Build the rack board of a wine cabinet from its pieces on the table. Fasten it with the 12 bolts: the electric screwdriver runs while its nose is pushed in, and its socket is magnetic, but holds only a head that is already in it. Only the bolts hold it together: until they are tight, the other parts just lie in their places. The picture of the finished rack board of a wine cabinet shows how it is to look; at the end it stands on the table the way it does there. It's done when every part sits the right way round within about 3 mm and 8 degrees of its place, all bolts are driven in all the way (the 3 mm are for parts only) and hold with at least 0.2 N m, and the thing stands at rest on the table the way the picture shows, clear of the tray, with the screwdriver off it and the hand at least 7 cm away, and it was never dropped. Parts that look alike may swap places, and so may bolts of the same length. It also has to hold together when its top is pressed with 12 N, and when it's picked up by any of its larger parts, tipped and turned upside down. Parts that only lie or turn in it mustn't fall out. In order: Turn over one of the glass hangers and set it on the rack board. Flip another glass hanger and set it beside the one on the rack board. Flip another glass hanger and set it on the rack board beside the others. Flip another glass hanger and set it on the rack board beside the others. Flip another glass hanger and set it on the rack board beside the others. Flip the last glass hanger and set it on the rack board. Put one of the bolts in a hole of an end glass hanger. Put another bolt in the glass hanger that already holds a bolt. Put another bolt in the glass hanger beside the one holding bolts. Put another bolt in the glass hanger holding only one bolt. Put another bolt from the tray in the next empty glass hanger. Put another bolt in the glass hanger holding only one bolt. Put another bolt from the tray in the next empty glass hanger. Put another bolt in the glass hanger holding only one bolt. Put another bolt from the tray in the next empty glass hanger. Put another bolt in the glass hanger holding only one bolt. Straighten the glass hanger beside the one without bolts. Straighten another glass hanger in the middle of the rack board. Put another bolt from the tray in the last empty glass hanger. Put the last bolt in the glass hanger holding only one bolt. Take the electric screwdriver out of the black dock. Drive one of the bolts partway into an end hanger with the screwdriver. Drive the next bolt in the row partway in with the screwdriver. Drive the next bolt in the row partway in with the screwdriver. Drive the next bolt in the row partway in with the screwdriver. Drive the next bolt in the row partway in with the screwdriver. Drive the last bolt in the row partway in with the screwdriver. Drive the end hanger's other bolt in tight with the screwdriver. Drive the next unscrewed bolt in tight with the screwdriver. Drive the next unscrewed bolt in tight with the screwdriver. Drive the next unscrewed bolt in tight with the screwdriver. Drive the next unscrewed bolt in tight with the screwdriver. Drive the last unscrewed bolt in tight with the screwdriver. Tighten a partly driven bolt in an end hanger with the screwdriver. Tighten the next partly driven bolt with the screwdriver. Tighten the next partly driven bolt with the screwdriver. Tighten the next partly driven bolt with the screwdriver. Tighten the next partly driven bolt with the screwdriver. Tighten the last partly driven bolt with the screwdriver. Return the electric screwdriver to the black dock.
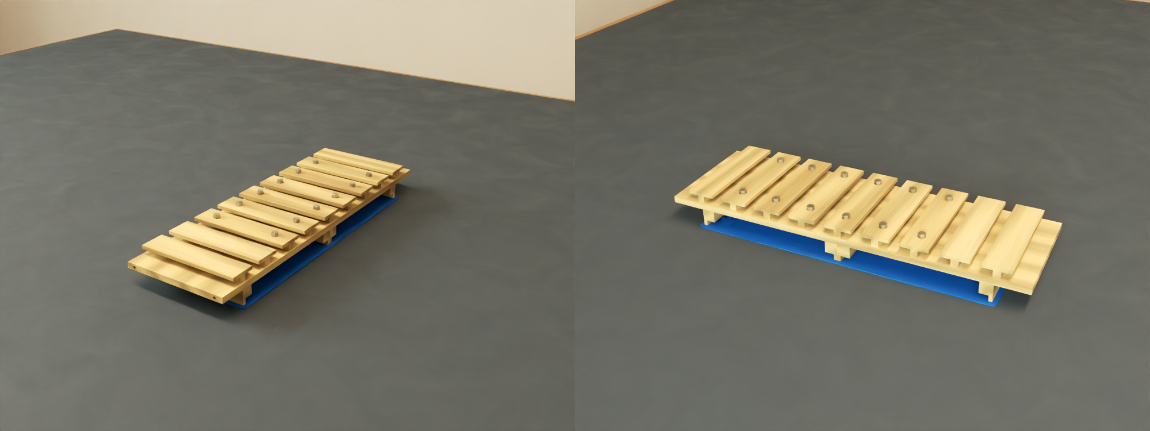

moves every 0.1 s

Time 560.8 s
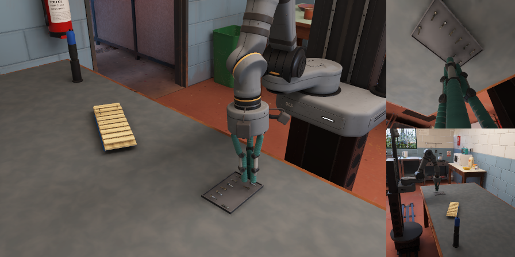C529 R537643443509599491433513573011e545517473

R500512502
R499502501500501500500
hold
hold
R500500500
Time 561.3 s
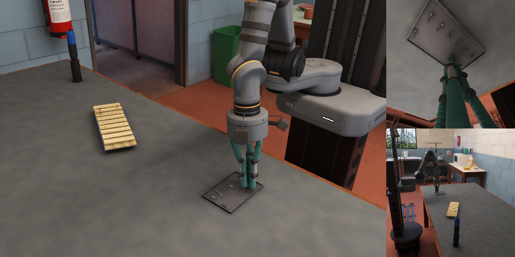C529 R537646443509599490435513574011e543518471

hold
hold
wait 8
R500501500
R500503501
R499504501500500501500
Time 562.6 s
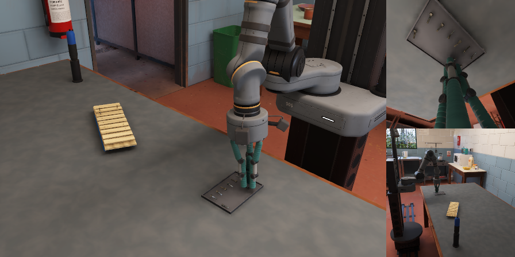C529 R536646443509599490434513574011e543519470

R499505500
R500506499
R500505499e496505502
R500503500
R500501501
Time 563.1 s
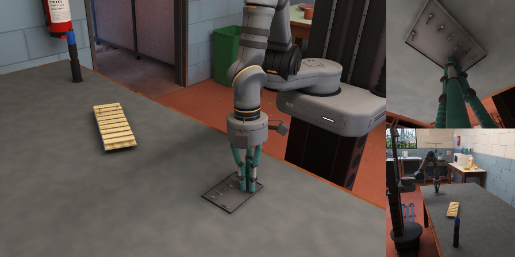C529 R536648443508599491434513574011e542521470

hold
hold
hold
hold
hold
R500500500
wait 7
R500500500500500500489
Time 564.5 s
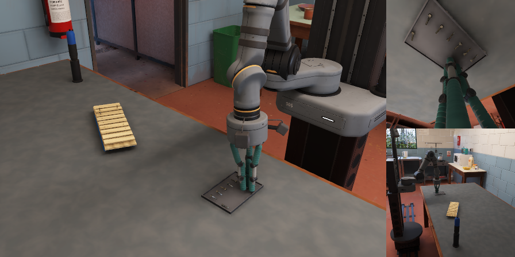C529 R536648443509599490434513574011e542520470

hold
hold
hold
hold
hold
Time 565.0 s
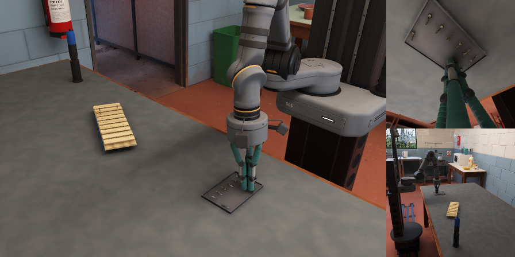C529 R536648443509599490434513574005e542520470

hold
hold
hold
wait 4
R500500500500500500514
R500500500500500500504
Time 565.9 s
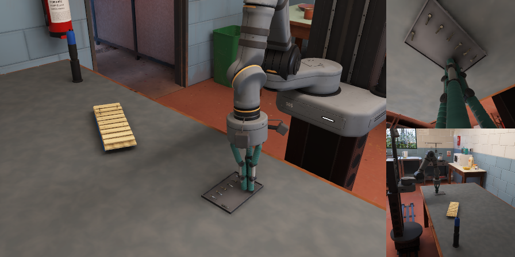C529 R536648443509599490434513574009e542520470

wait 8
R500500500500500500490
hold
hold
hold
hold
hold
hold
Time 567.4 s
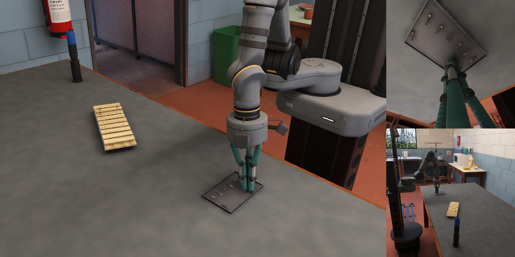C529 R536648443509599490434513574006e542520470

hold
hold
hold
hold
hold
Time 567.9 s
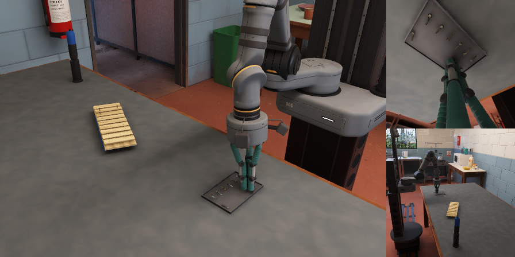C529 R536648443509599490434513574005e542520470

hold
hold
hold
hold
R500500500500500500514
R500500500500500500504
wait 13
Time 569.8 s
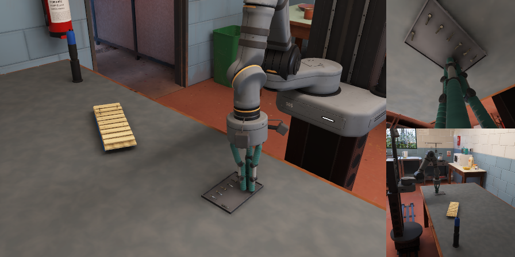C529 R536648443509599490434513574010e542520470

R500498500
R499494500
R499486499
R499477499
R500472500
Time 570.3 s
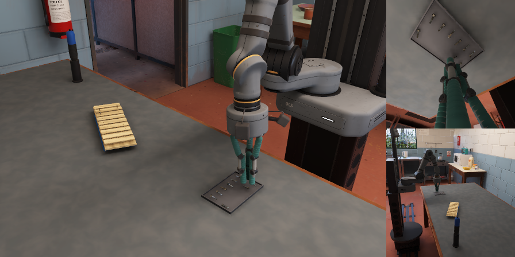C529 R536641443508599490434513574010e545517474

R501473501
R501479501500500500500
hold
R500498500
hold
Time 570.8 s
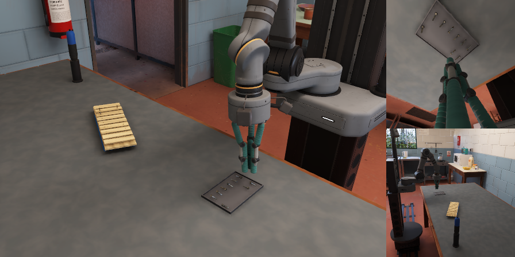C529 R536634443508599490434513574010e550513481

hold
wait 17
R500501500
R500510500500501500500
R500520501500502500500
R499526501500502500500
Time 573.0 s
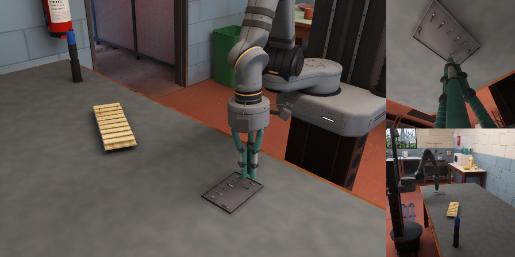C529 R536638443508599490435513575010e547515478

R498526500500502500500
R498517500
R499506500
hold
hold
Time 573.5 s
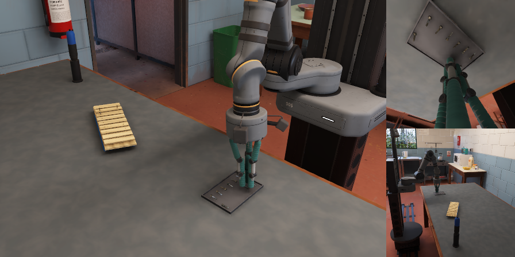C529 R536645444508599490437513576010e543519472

hold
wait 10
R500501500
R501502500
R501504500
R501506500
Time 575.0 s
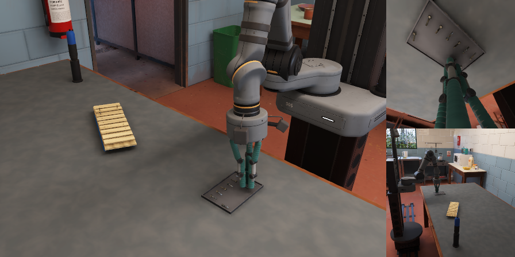C529 R536646443508599490437513576010e543519472

R501506499
R502505499
R502503500
hold
R500501500
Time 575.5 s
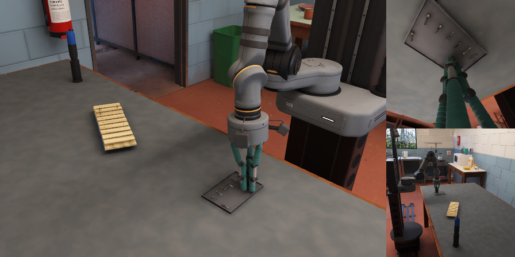C529 R537648443508599490437513576010e542520470

hold
hold
hold
R500501500500500499490
hold
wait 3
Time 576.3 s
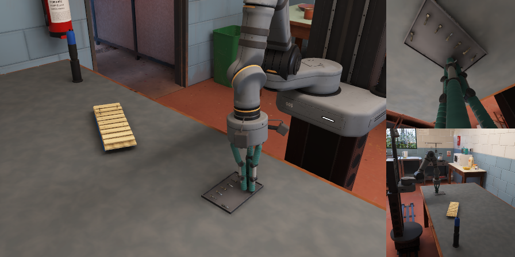C529 R537649443509599490437513576006e541521470

hold
hold
hold
hold
hold
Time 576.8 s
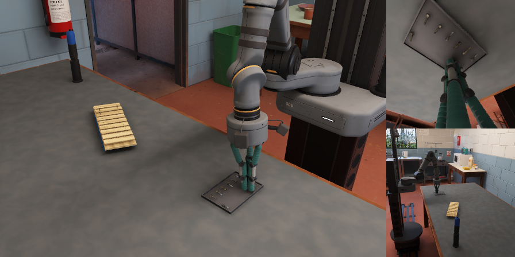C529 R537649443509599490437514576005e541521470

hold
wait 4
R500500499500500500514
R500500499500500500504
hold
R499501500
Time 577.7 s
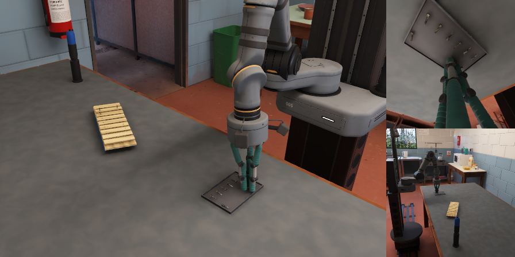C529 R537648443509599490437513576010e542520470

hold
hold
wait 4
R500501500500500500490
hold
hold
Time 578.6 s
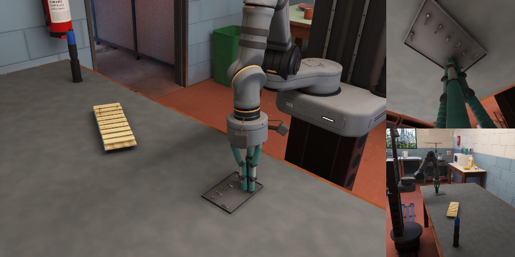C529 R537649443509599490437514576006e541521470

hold
hold
hold
hold
hold
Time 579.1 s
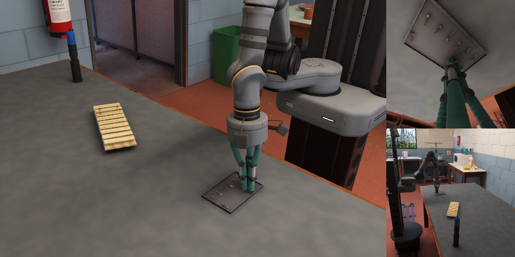C529 R537649443509599490437514576005e541521470

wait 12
R500499500
R499496500
R498492501
R498489503499502499500e502494515
R493488508497505498500
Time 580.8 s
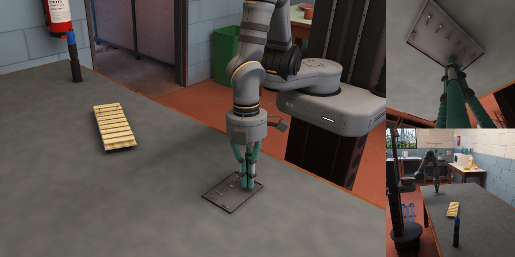C529 R536646444509599489438514577005e542519473

R486488516495508496500e490496537
R477489523493512495500
R470491531490516494500e478502557
R466493535488519493500
R464495537486520493500
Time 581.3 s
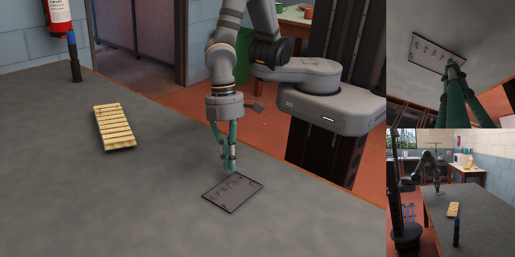C529 R524640457513595473460530586005e534518498

R461496537486520495500
R460496537486520496500
R460495538486520498500
R461495537486520499500
R463496537486520500500
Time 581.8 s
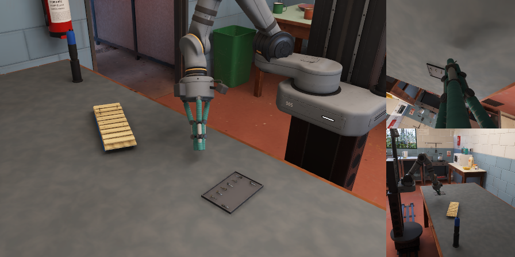C529 R503638477504584445495555583005e525524526

R464496536486520501500
R464497537486520502500
R463497537486520503500
R463496537486520504500
R464494535487520505500e493516534
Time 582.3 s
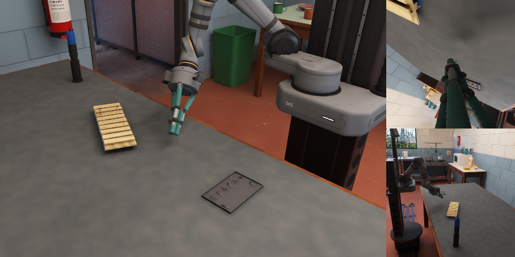C529 R483636496477566428520575563005e521532549

R466495534487520505500
R466499534487520506500e486521529
R465500536488521508500
R463500535489521509500
R463497534489520509500e486526520
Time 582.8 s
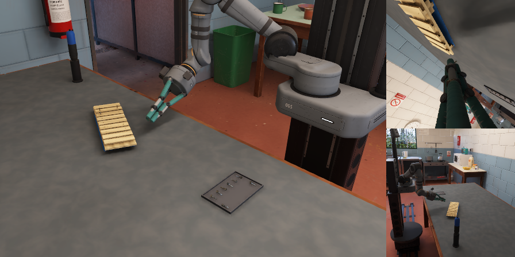C529 R464635516443544431528590534005e515544565

R464495534490520510500
R463495533491520511500
R464496534491520512500
R466498532492519511500
R468501529494518511500
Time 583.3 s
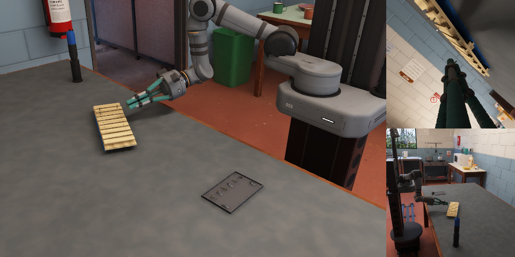C529 R444632535415520451517598509005e508559570

R474505523496515509500
R482510517497511507500
R490512509498506504500
R496513502
R499510498500501500500
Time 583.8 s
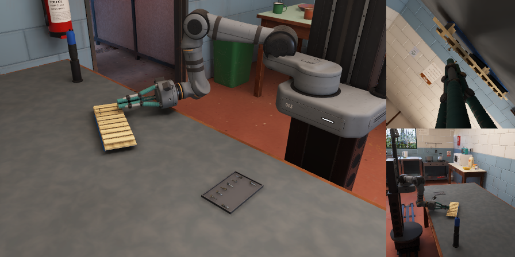C529 R436637543406507465507600502005e504573569

R500507498
R500504498
hold
hold
hold
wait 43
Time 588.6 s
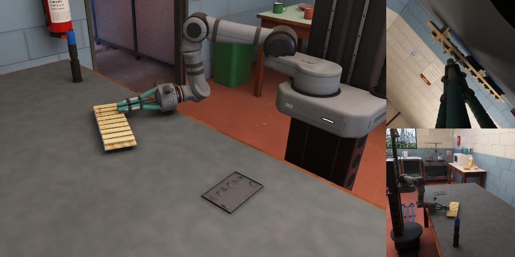C529 R436639542406508466507600502005e503575568

R499500501501500499500
R499500501502500498500
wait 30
R499500500
hold
hold
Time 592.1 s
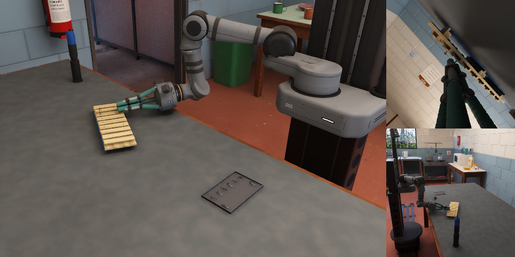C529 R435639543406510466509599504005e503573568

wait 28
R500501500
R500503500
hold
hold
hold
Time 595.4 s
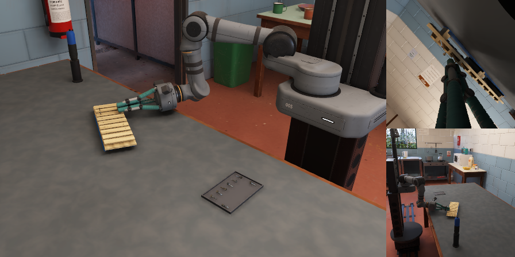C529 R435640543406510466509600504005e503574568

hold
hold
hold
hold
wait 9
R500500500500500500514
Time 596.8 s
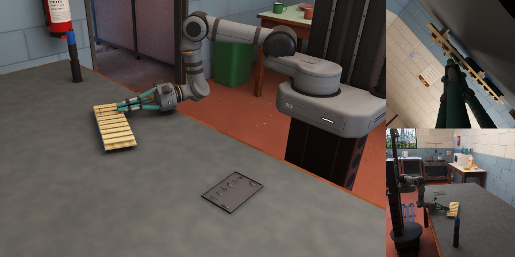C529 R435640543406510466509599504005e503574568

R500500500500500500503
hold
hold
hold
hold
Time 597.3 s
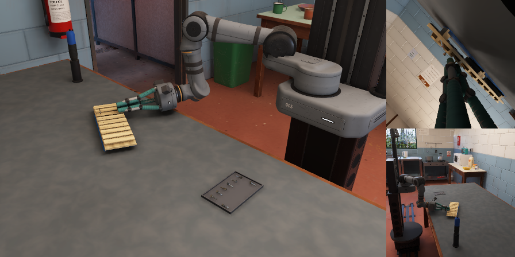C529 R435640543406510466509600504009e503574568

hold
hold
hold
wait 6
R500500500
hold
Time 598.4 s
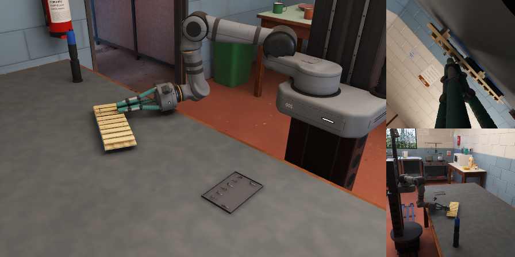C529 R435640543406510466509600504009e503574568

R500499500
hold
hold
R500500500
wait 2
R500500500500500500504
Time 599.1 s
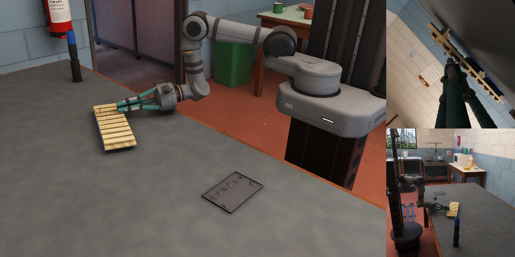C529 R435640543406510466509599504009e503574568

hold
hold
hold
hold
hold
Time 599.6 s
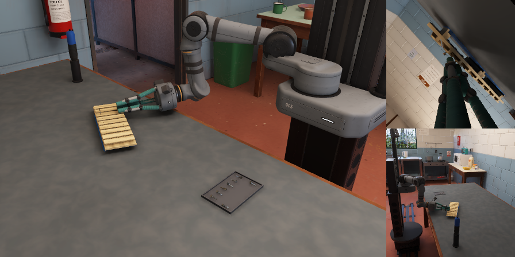C529 R435640543406510466509599504013e503574568

hold
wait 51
R500498500
R500496499
R502494497500498500500
R505492494500494499500
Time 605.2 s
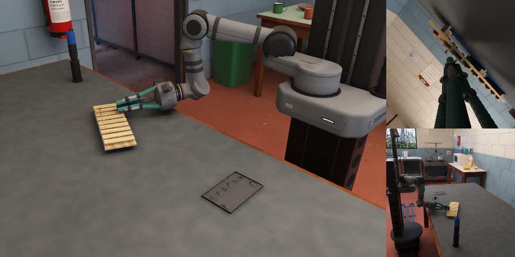C529 R436638542407510465509599504013e503572568

R511491489501489497503
R517492480502482495500
R522495472503476494497
R527497467504471493500
R530498464505468493500
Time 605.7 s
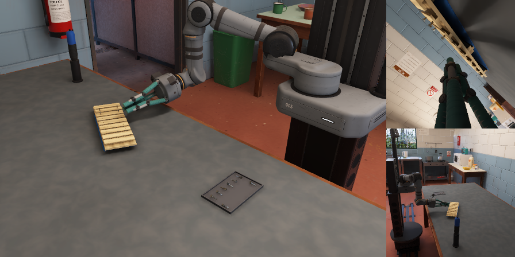C529 R445635530426520436515598513012e508562574

R531499463506466493500
R530500463507466494500
R529500463508466495500
R529500462509466496500
R527501462509466497500
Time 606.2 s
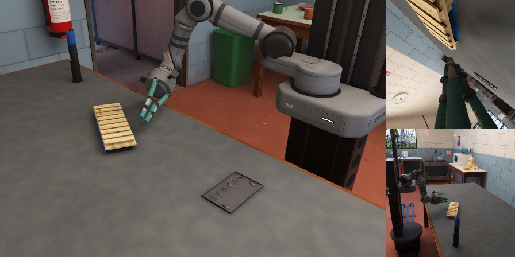C529 R461634510478536409510593535011e506557568

R527502462509466498500
R529502462509466499500
R531500462509466500500
R532498461509466501500
R532498460508466502500
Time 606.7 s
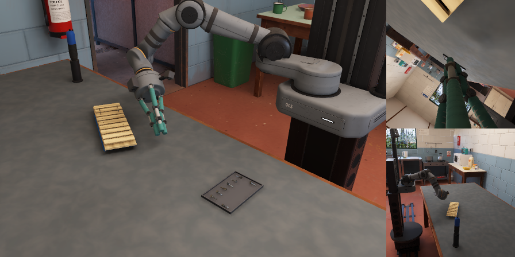C529 R477635491533552421484586549011e497558545

R531500459508467503500e491505442
R531501459507466504500
R532500459507466505500
R531499458506466506500
R530498458505466507500
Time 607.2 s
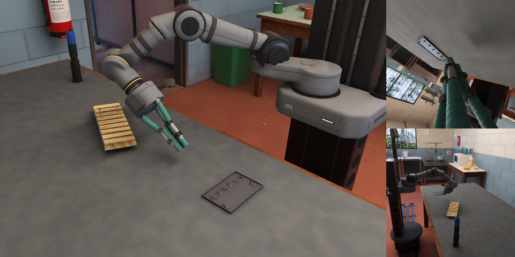C529 R493634469566565462448576539011e495559512

R531498458504467508500
R533498458504467508500
R534498458503466508500
R534499458502466508500
R533500459500467509500e534499440
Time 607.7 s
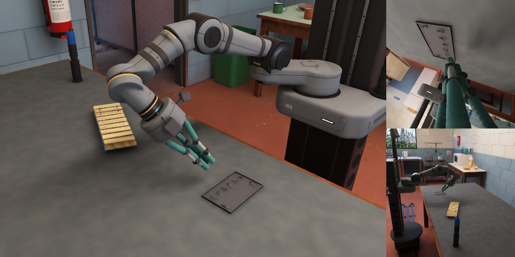C529 R510634446564576509423564502011e506557476

R534500459499467509500
R533499460498467509500
R533498460498466509500
R533499462497466508500
R534500462495466507500
